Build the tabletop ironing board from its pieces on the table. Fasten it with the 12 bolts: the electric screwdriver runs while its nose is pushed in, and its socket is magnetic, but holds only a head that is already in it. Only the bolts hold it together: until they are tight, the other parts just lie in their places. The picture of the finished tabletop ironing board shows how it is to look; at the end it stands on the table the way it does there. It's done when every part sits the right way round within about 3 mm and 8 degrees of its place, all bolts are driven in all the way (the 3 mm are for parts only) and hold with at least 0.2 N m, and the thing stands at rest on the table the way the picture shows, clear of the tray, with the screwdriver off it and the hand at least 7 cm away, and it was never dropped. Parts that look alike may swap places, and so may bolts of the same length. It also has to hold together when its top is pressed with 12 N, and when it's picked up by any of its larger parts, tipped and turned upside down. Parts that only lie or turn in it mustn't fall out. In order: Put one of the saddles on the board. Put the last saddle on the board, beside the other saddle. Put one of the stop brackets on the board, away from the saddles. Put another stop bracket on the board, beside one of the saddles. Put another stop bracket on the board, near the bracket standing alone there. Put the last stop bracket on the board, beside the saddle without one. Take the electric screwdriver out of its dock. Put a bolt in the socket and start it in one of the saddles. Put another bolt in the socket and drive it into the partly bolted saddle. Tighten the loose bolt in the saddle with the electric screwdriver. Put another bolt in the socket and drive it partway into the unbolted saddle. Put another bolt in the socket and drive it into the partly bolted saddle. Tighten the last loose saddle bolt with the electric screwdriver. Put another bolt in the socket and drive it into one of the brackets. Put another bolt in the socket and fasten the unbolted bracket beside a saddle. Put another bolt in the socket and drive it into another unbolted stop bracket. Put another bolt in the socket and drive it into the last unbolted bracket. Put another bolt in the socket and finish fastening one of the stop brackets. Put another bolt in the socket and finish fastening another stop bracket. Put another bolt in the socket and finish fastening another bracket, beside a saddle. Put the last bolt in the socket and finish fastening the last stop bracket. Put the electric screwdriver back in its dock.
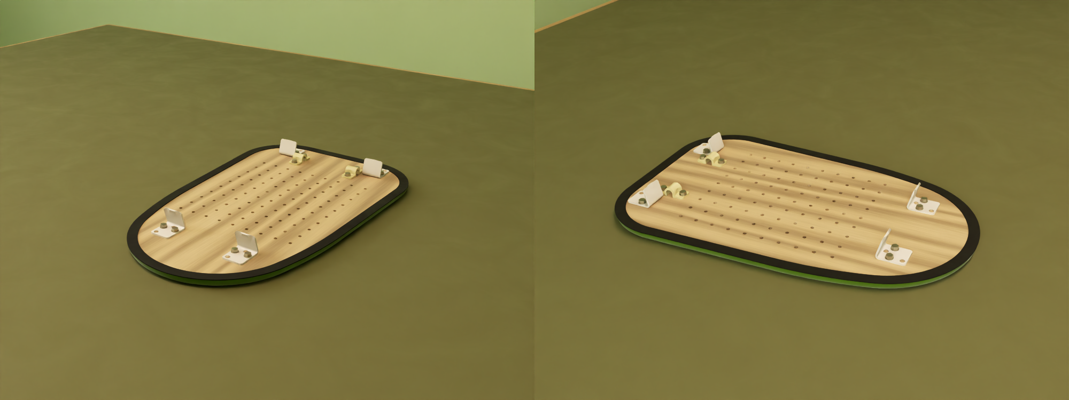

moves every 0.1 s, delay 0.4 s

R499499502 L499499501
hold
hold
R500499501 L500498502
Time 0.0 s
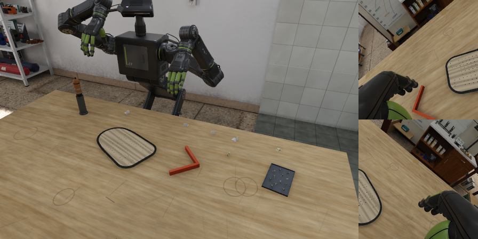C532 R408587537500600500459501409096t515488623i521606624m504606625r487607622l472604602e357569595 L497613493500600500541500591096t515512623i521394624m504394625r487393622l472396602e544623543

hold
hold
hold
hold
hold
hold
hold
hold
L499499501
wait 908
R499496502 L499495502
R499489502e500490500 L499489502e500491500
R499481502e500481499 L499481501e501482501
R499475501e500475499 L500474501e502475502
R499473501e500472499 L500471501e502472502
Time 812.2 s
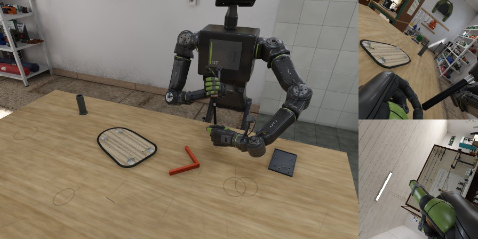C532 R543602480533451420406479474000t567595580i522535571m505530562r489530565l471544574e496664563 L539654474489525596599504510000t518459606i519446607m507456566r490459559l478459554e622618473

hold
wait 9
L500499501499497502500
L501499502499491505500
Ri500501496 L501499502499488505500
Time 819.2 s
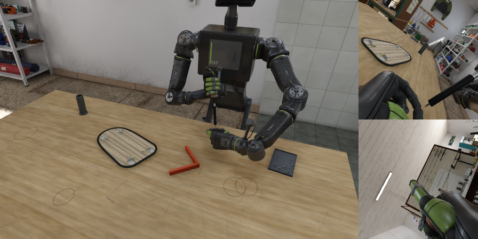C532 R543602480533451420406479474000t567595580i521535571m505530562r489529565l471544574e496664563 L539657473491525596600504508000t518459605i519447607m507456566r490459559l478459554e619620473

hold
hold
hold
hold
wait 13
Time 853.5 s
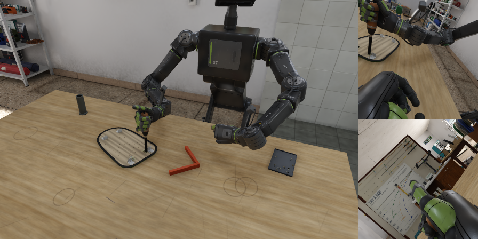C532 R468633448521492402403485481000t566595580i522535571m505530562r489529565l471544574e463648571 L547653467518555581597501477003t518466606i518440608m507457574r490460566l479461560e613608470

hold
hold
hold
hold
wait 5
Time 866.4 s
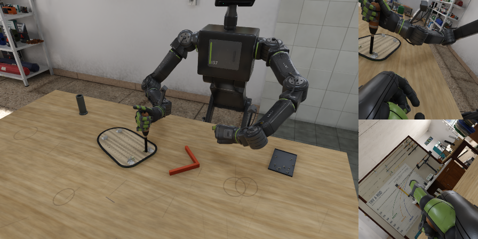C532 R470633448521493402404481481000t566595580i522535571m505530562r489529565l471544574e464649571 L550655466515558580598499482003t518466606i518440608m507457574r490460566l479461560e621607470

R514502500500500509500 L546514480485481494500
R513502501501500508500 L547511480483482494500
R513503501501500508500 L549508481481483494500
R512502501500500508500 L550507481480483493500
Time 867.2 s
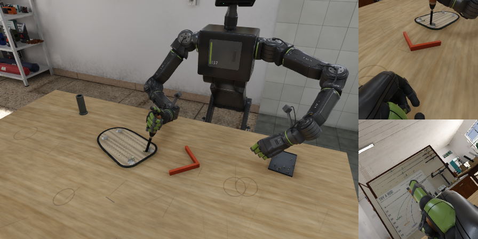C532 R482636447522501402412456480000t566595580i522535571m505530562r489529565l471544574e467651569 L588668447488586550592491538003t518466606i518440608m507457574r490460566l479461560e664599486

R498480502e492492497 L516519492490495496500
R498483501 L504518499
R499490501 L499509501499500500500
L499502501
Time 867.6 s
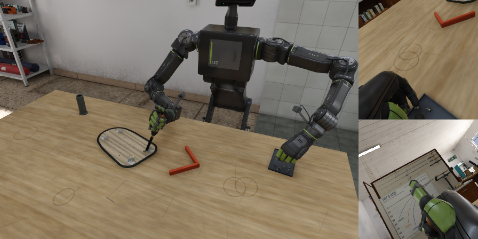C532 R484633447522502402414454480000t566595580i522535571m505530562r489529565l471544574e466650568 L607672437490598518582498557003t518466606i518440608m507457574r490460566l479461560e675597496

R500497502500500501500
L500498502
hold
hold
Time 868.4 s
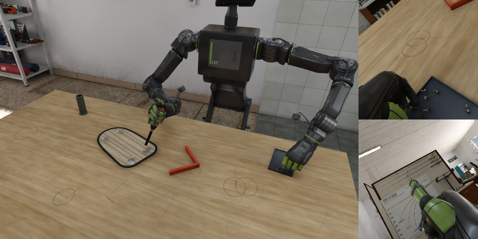C532 R484628447522502402414453480000t566595580i522535571m505530562r489529565l471544574e464648567 L610679435491599512580500559003t518466606i518440608m507457574r490460566l479461560e675598496

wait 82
L499498501
L498496502500506498500
L496493504500513496500
L495489508500521493500
L494488511500527491500
L492488512500533491500e485495484
L492490512501536492500
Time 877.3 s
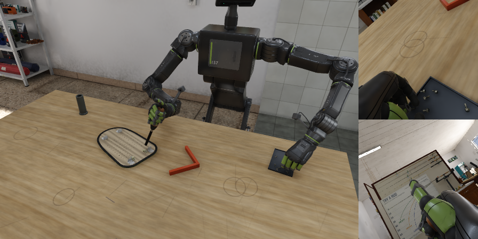C532 R484628447522502402414453480000t566595580i522535571m505530562r489529565l471544574e464648567 L609678436495599513586498552003t518466606i518440608m507457574r490460566l479461560e674598494

L492493511502536494500
L493496512502536496500
L493497513502537497500
L494498513503537498500
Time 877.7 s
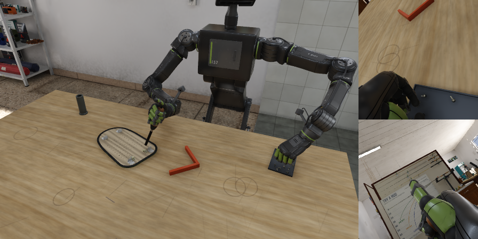C532 R484627447522501402414453480000t566595580i522535571m505530562r489529565l471544574e465647567 L607673440513599510599486508003t518466606i518440608m507457574r490460566l479461560e668596489

L493498512504537500500
L492498512505537502500e476501484
L492496511506536504500
L493494510507535504500
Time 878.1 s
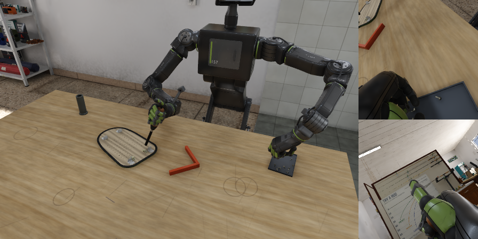C532 R484628447522502402414453480000t566595580i522535571m505530562r489529565l471544574e465647567 L605672445522598504587482455003t518466606i518440608m507457574r490460566l479461560e660598482

L494495510508534505500
L495499510507530505500
L497507507504518503500
L499514503
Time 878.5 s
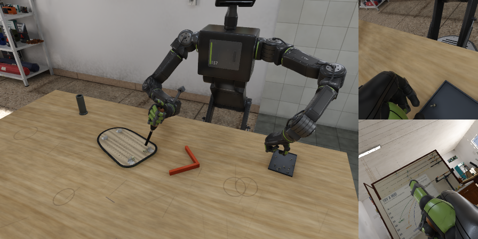C532 R484628447522502402414453480000t566595580i522535571m505530562r489529565l471544574e464648567 L602671449518598501552491415003t518466606i518440608m507457574r490460566l479461560e650598477

L500511501501501500500
hold
hold
hold
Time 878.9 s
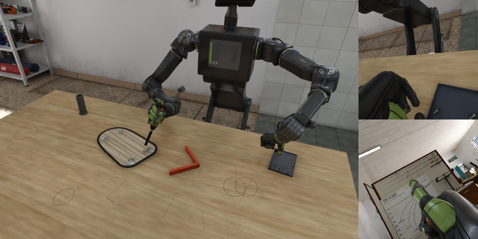C532 R484628447522501402414453480000t566595580i522535571m505530562r489529565l471544574e464648567 L600674452514599503525500403003t518466606i518440608m507457574r490460566l479461560e644601474

hold
hold
hold
hold
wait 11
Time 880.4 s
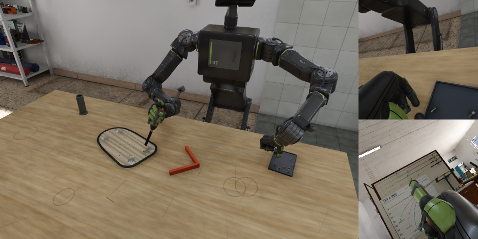C532 R484628447522502402414453480000t566595580i522535571m505530562r489529565l471544574e464648567 L600675451514599504525500403003t518466606i518440608m507457574r490460566l479461560e644602474

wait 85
Lt500501500i500499500
L502500502500503500500i500498500
L504502503500509500500i500499500
L506504503500514500500t500503500i500497500
L507505503500516500500t500502500i500499500
L506508502500514500500t500503500i499497500
L504510502499510499500
L502509501499505499500
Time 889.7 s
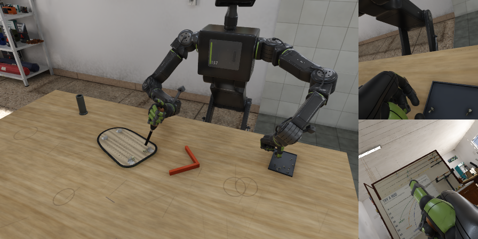C532 R484628447522502402414453480000t566595580i522535571m505530562r489529565l471544574e464648567 L602676452514599502514500401005t518468606i518438608m506457574r490460566l479461560e643602474

L501506501500502500500
L501503500
L501501499
L502500498
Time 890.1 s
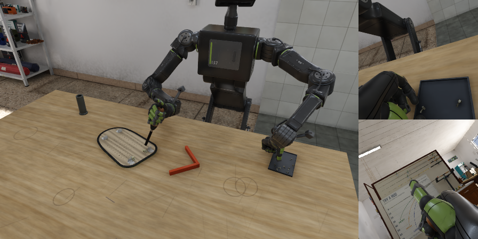C532 R484628447522502402414453480000t566595580i522535571m505530562r489529565l471544574e464648567 L604681452515599500498500400009t518470606i517435608m506457574r490460566l479461560e641603473

L503500497
L503500496
L502500496
L501496497
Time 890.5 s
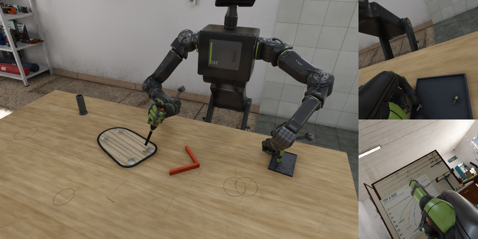C532 R484628447522502402414453480000t566595580i522535571m505530562r489529565l471544574e464648567 L605682451515599500498500400010t518471606i517435608m506457574r490460566l479461560e640604473

L500489499500501500500t500499500i500502499
L496487503499508500500t500498500
L491489508499518500500t500495498i501506498m500500498r500500498l500500498
L489492510500521500500t501491496i502509496m500500497r500500497
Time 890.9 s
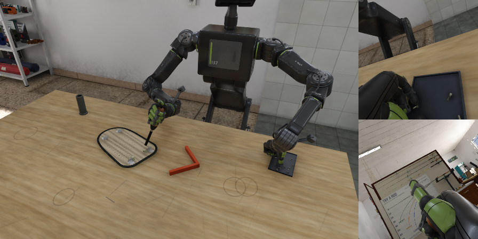C532 R484628447522502402414453480000t566595580i522535571m505530562r489529565l471544574e464648567 L606682449515599500498500400010t518471606i517435608m506457574r490460566l479461560e640604473

L491495508500517500500t501486494i502512494m500500497r500500497l501500497e491494496
L495497505500510500500i502510495m500500497r500500497
L498497502500504500500t501494498i501505499m500500497r500500497l501499497
Lt499507503i498493505m500500502r500500502l500500502
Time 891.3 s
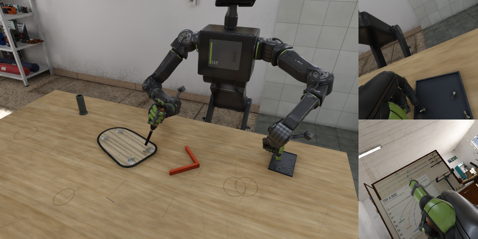C532 R484628447522501402414453480000t566595580i522535571m505530562r489529565l471544574e464648567 L603678451514599496477500403002t518466605i519441606m507457572r490460564l479461558e638602472

Lt499508504m500499504r500500502l500501503
Lm500500505
Lr500500502
Ll500500501
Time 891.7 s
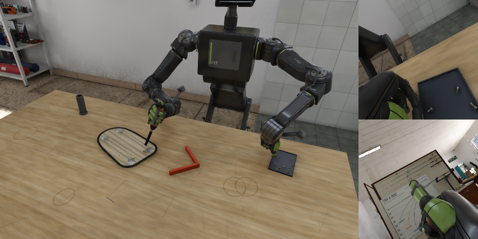C532 R484628447522501402414453480000t566595580i522535571m505530562r489529565l471544574e464648567 L601677452514599495468500405000t518459603i520446605m507457569r490460562l479460556e637600472

Lr500500502
hold
hold
hold
hold
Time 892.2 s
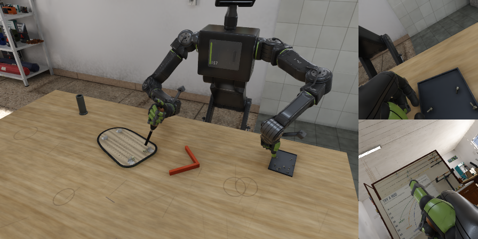C532 R484628447522502402414453480000t566595580i522535571m505530562r489529565l471544574e464648567 L601677452514599495468500405003t517467607i518440608m507457574r490460566l479461560e637600472

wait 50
L503502501500499500500
L505505500500498500500
L507506500500497500500
L507505501500497500500
L504504501
L502503501500499500500
L500503501
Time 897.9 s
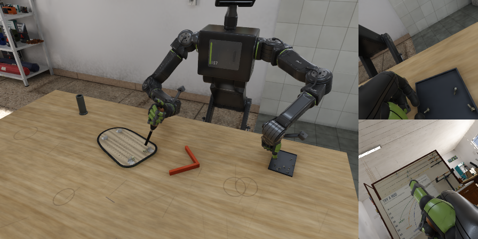C532 R484628447522502402414453480000t566595580i522535571m505530562r489529565l471544574e464648567 L603679452514599496471500404003t517467607i518440608m507457574r490460566l479461560e638601472

L500503501
L500503501
L500503501
L500502501
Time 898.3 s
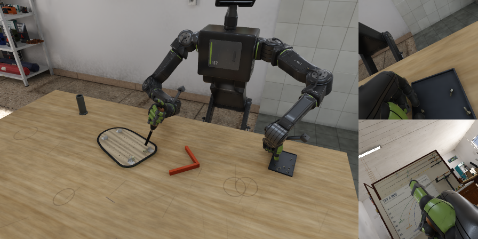C532 R484628447522502402414453480000t566595580i522535571m505530562r489529565l471544574e464648567 L604681452514599496473500404003t517467607i518440608m507457574r490460566l479461560e638602472

L499502501
hold
hold
hold
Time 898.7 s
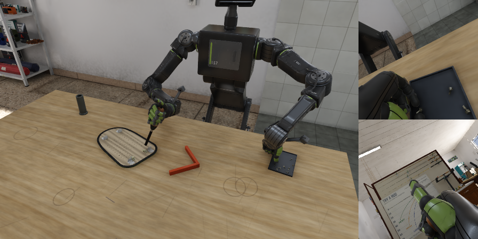C532 R484628447522502402414453480000t566595580i522535571m505530562r489529565l471544574e464648567 L604683452514599496473500404003t517466606i518440608m507457574r490460566l479461560e638603472

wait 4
Lt500497500i500503500
Lt500498499i500502499m500500499
Lt501496498i501504498m500500497r500500497l500500498
Lt500497498l501500497
Lm500500497r500500497
L500499501t500498500i500502500m500500497r500500497l501499497
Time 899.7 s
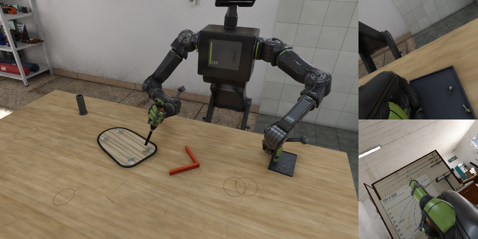C532 R484628447522501402414453480000t566595580i522535571m505530562r489529565l471544574e464648567 L604683452514599496473500404001t518465606i518441607m507457574r490460566l479461560e638603472

Lm500500497r500500497
Lm500500497r500500497l500500498
Lt500498500i500502500m500500497r500500497l500500498
Lt500498500m500500497l500500498
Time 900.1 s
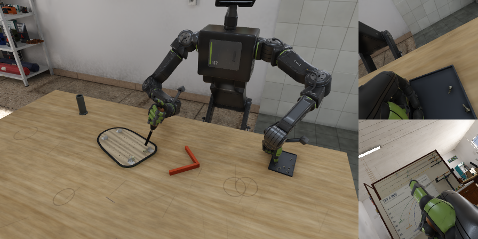C532 R484628447522502402414453480000t566595580i522535571m505530562r489529565l471544574e464648567 L604684452514599496473500404000t518462604i519444606m507457571r490460563l479461557e638604472

Lt500498500i500502500m500500497r500499498l500499498
Lt500498500m500500497l500499498
Lt500497499i500502499m500499498r499499498
Li500503499r499499499l500499499
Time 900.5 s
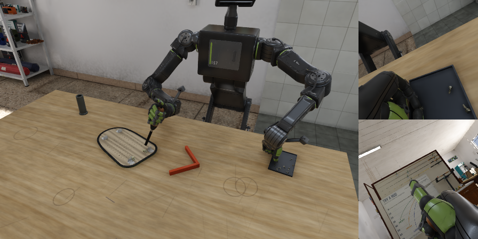C532 R484628447522501402414453480000t566595580i522535571m505530562r489529565l471544574e464648567 L604684452514599496473500404000t518460604i519446606m507457567r491460559l479461554e638604472

Lm500499499l500499499
Lr500498499
hold
L500498501t500498499i500502499
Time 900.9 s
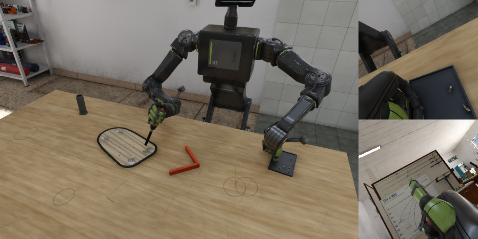C532 R484628447522501402414453480000t566595580i522535571m505530562r489529565l471544574e464648567 L604683452514599496473500404000t518460605i519446606m507456563r490459557l479459552e638604472

L500496501m500500501
L500492501t500498500r500500501l500500501
L500488502m500500502
L500486502r500501502l501501502
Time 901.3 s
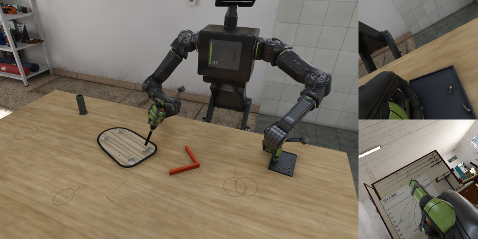C532 R484628447522501402414453480000t566595580i522535571m505530562r489529565l471544574e464648567 L604683452514599496473500404000t518460605i519446607m507455563r490457556l478458551e638603472

L500486501m500500502
L500490500
Lr500500501
hold
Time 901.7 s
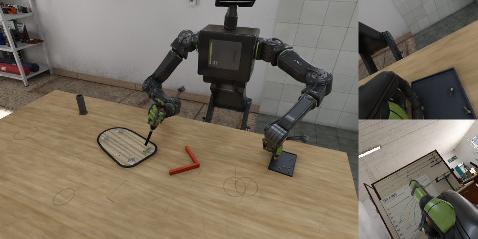C532 R484628447522501402414453480000t566595580i522535571m505530562r489529565l471544574e464648567 L604680452514599496473500404000t518459605i519446607m507455564r490457557l478459552e639602472

Lm500500501l500500501
hold
Li500502499
hold
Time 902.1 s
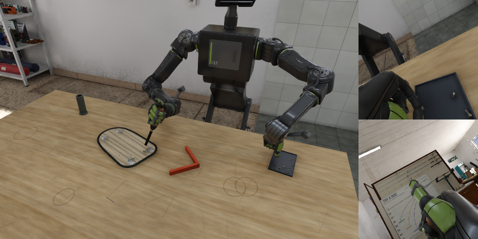C532 R484628447522502402414453480000t566595580i522535571m505530562r489529565l471544574e464648567 L604677452514599496473500404000t518459605i519446607m507456566r490458559l479460554e640601472

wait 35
R501498502 L499498502500499500500
R506494507499499499500 L493497504502494500500
R514489512498498497500 L485495507504487500500
R522482518496497496500 L476493510507478501500
R529478523494497495500 L469491512509471502500
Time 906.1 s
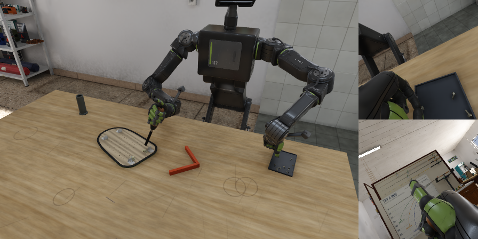C532 R484628447522502402414453480000t566595580i522535571m505530562r489529565l471544574e464648567 L604677452514599496473500404000t518459606i519446607m507456566r490458559l479459554e640601472

R532474526493497494500 L463490512512467500500
R533473526493496493500 L460488512515466499500
R534472526493496493500 L461487512516466497500
R535472526493496493500e514508495 L464486513518467496500
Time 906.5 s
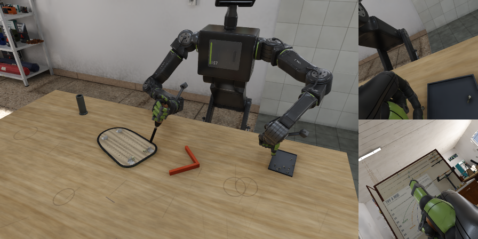C532 R491622453525496403412456479000t566595580i522535571m505530562r489529565l471544574e466651569 L596675455513599508497508400000t518459606i519446607m507456566r490458559l479459554e637603472

R535473526493496493500 L465486513520468495500
R535475525493496493500 L466486512522469493500
R535476525493496494500 L467487511523470492500
R536476526493495494500 L467487509524471492500
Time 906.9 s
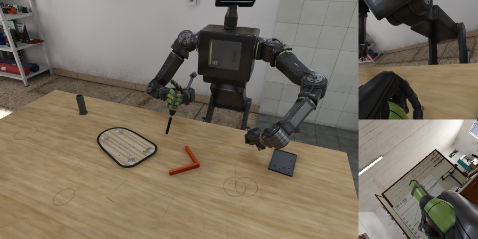C532 R506611463529483406409463479000t566595580i522535571m505530562r489529565l471544574e472655568 L580670462507594534545528415000t518459606i519446607m507456566r490458559l479459554e633607472

R534474525493495493500 L466488508526473492500e502508503
R533472524493496493500 L466488508528474491500
R532473523493496494500 L468490508529475491500
R530475522493497494500 L471491507529476491500
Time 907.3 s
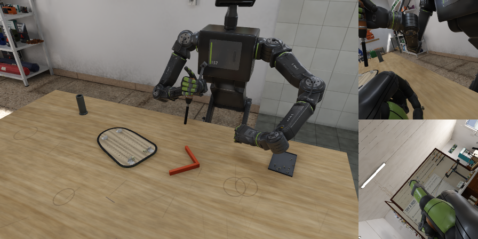C532 R522600474532470410407470478000t566595580i522535571m505530562r489529565l471544574e482660565 L565664468495577563580541456000t518459606i519446607m507456566r490458559l479459554e634612473

R523481518494497495500e522500490 L473491507528478492500
R515487514496498497500 L476492506526480492500
R506493508 L481494505521485494500
R501497503 L487495504515490496500
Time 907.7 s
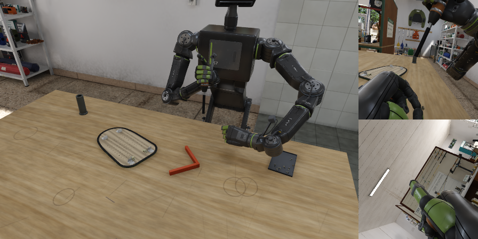C532 R536588483533457416406477475000t566595580i522535571m505530562r489529565l471544574e496663559 L550658471476548584593537506000t518459606i519446607m507456566r490458559l479459554e635616474

R499498501500499500500 L494496503507494498500
hold
R500499501
hold
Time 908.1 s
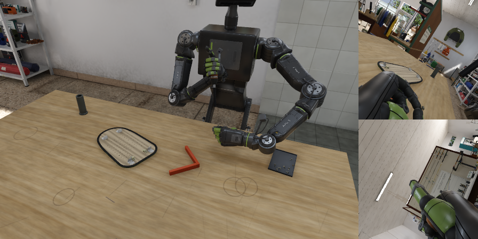C532 R542584488533452419406479474000t566595580i522535571m505530562r489529565l471544574e500662558 L540654474458521588590518539000t518459606i519446607m507456566r490458559l479459554e639618476

hold
L499499501
hold
hold
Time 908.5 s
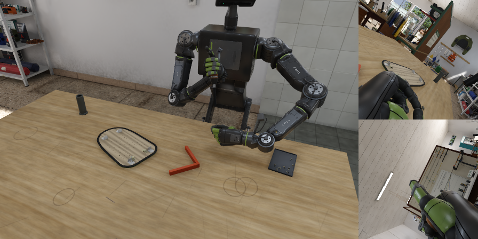C532 R542584488534452419406479473000t566595580i522535571m505530562r489529565l471544574e500662558 L539654474455519587589516543000t518459606i519446607m507456566r490458559l479459554e640618477

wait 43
R500503500 L499499502500497501500
R500512497 L499500502500491504500
R501521493 L500501502500487507500
R502528489 L501500502500486507500
R502527489 L500500502501488506500
R501519493
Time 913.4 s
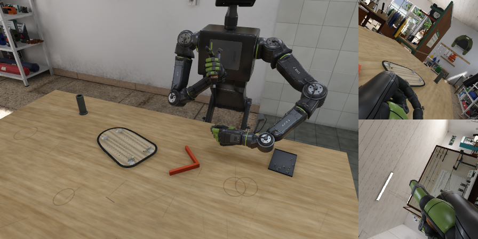C532 R542585487534452419406479473000t566595580i522535571m505530562r489529565l471544574e499663559 L539654474452518586587517546000t518459606i519446607m507456566r490458559l479459554e642619478

R500511497 L499499502
R499506499 L499498501
R499502500
hold
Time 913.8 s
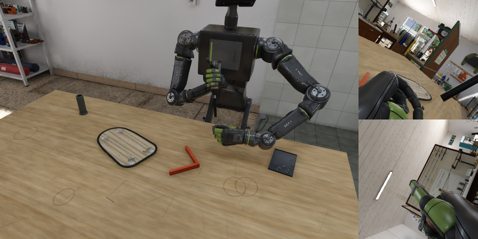C532 R543597482534452419406479473000t566595580i522535571m505530562r489529565l471544574e497664563 L539654474436512576576524561000t518459606i519446607m507456566r490458559l479459554e647624482

hold
hold
hold
R499499501
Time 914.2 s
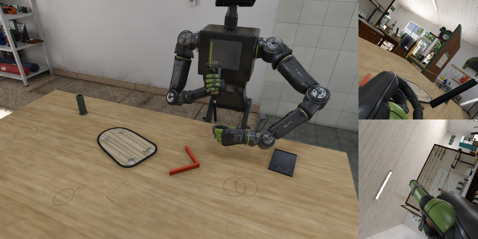C532 R543599481534452419406479473000t566595580i522535571m505530562r489529565l471544574e497664563 L539654474436512576576524561000t518459606i519446607m507456566r490458559l479459554e647624482

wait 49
R500499501
R500500500
R500502499
R500503498
hold
hold
hold
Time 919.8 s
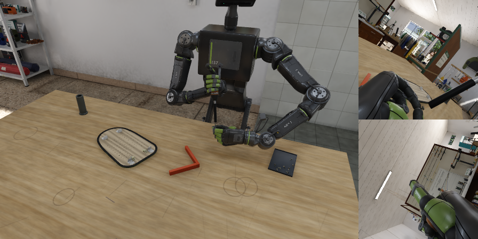C532 R543600481533452419406479473000t566595580i522535571m505530562r489529565l471544574e497664563 L539654474436512576576524561000t518459606i519446607m507456566r490458559l479459554e647624482

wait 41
R500500501
R500502500e498499498
R499503499
hold
R499500501
